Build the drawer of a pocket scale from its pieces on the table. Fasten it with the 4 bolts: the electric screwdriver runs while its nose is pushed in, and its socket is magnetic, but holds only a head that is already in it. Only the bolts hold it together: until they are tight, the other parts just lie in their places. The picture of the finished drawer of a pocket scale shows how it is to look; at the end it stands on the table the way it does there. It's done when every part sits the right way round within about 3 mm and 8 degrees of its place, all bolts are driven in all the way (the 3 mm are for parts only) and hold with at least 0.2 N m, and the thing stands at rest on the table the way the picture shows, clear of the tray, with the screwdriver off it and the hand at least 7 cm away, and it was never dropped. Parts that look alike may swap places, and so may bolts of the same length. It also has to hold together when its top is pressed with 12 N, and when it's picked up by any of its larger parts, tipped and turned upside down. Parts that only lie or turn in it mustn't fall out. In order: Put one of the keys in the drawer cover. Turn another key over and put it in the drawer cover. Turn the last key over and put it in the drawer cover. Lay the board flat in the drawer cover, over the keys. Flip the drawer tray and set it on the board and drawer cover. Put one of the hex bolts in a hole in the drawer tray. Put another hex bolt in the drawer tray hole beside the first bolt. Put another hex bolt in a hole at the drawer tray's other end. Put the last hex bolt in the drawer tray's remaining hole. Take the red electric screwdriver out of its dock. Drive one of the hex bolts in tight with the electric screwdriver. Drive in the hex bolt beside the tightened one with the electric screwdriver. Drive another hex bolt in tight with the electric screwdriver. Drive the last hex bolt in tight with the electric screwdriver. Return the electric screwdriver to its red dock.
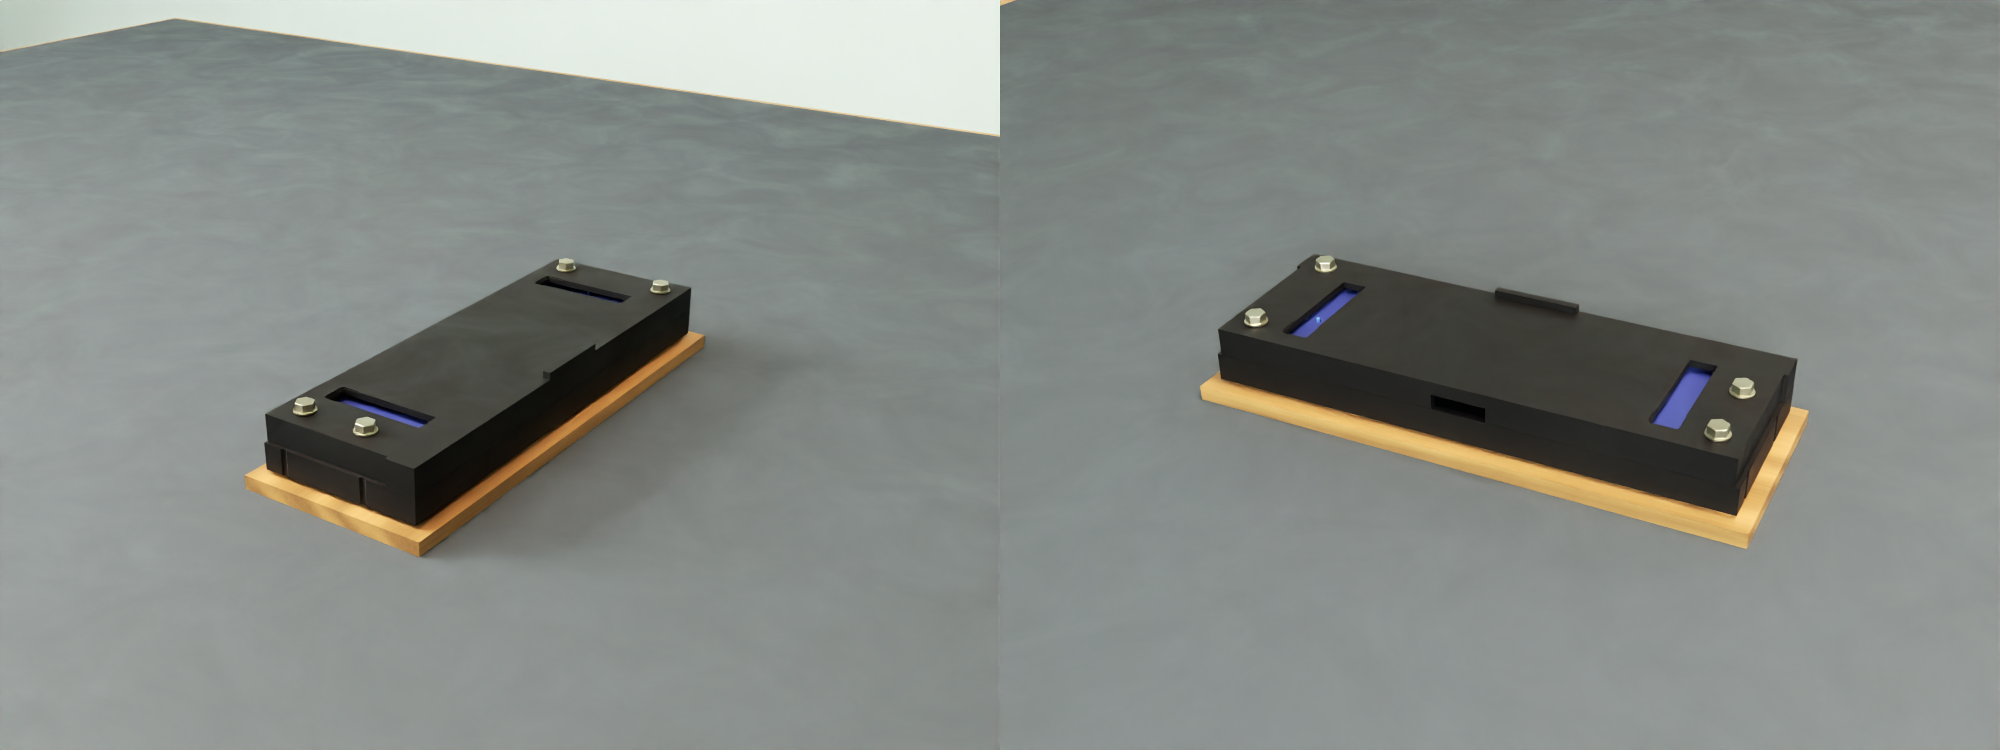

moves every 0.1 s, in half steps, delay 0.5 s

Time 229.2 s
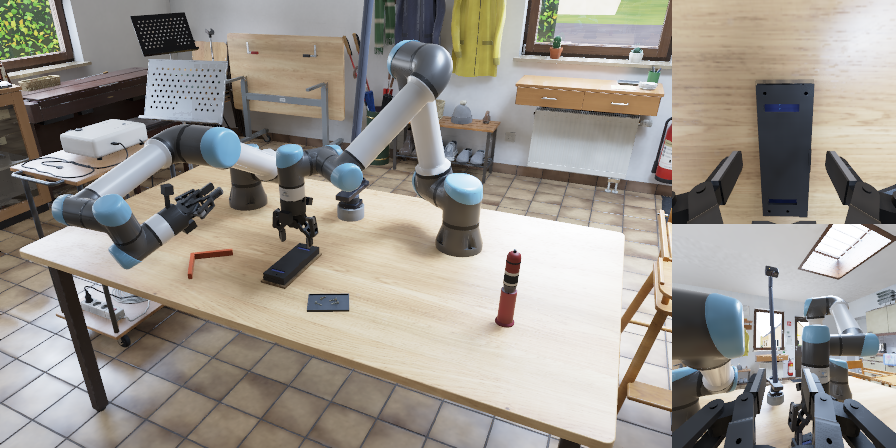C526 R414637580569466564568500427057 L466690601501600505589501454063

R546546519471492522500 L541498403519470497500
R547546520469492523500 L545498401519468497500
R547546520468492526500 L547500400519468497500
R547546520468492526500 L546504403519468497500
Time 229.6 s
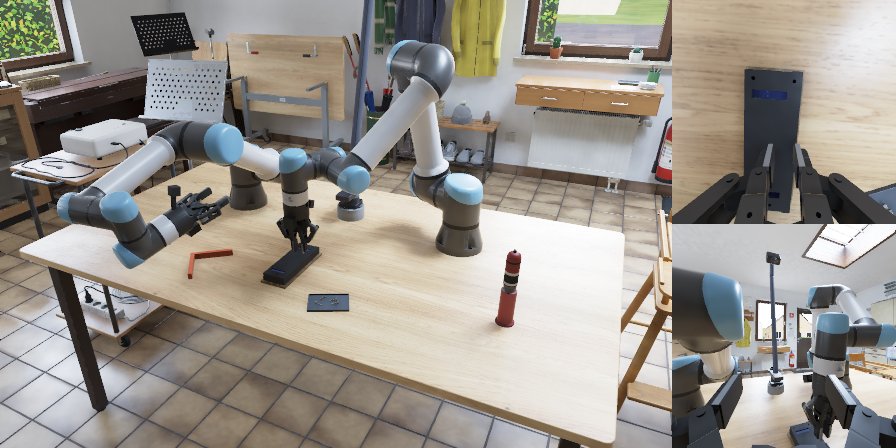C526 R418642582569477569570498429085 L470690590501599511594503465020

R548548518469492523500 L544508404517470498500
R551550516469492523500 L541506401517470498500
R550554514469492523500 L539506407519470497500
R550554514467492524500 L541506406517470498500
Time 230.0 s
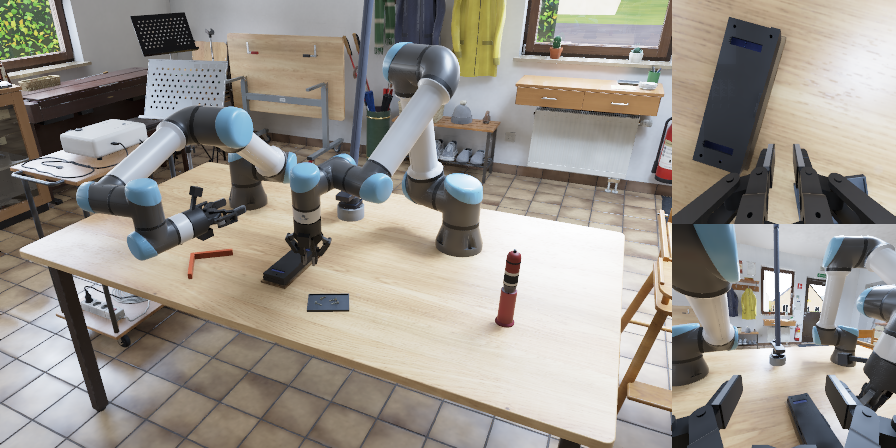C526 R429652586566503575575495434085 L480690569498597525599505489020

R549550515467492524500 L533510421514476497500
R548546518467492524500 L523516440511482499500
R547546516467492524500 L512518462506488499500
R546548514469492523500 L506516481502494499500
